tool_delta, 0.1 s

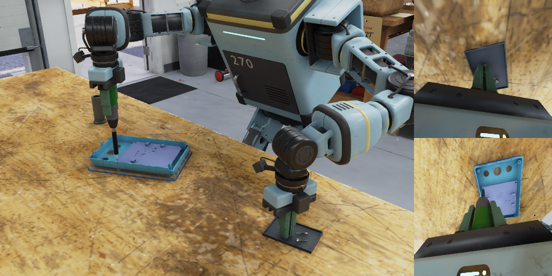R -265 404 1024, 0 100 0, 21 0 98, 34. L 172 582 724, 0 100 0, 86 0 51, 3. Base. Camera 597, 0 44 90, 100 1 0

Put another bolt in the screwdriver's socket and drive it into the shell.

R501500504500500500490 L500500500500500500497
